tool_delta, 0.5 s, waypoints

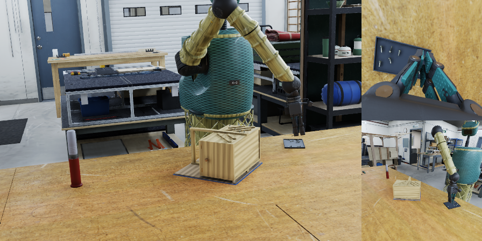R 542 550 2037, 16 99 -7, -21 -4 -98, 6. Base. Camera 626, -1 22 97, 100 5 0

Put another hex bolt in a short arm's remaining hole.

R411646389487565515494
